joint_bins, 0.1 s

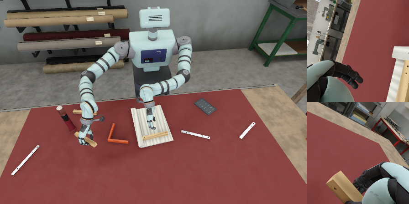R joints 65 63 -38 68 72 -84 85, 681 -451 140, 10 11 -99, 75 -66 0, 16, tips 13 25 104, 20 53 105, 5 54 105. L joints 93 7 -60 60 64 -107 79, 626 -78 146, 10 35 -93, -97 24 -2, 45, tips 13 -10 104, 20 -68 105, 6 -68 105. Torso joints 180. Base. Camera 1180 -180 981, -65 11 -75, 16 99 1

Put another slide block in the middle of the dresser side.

123 131 133 138 132 136 125 3 128 128 128 128 128 128 128 128 128 130 127 124 130 126 126 120 143 128 128 128 128 128 128 128 128 128 128 128 128 128
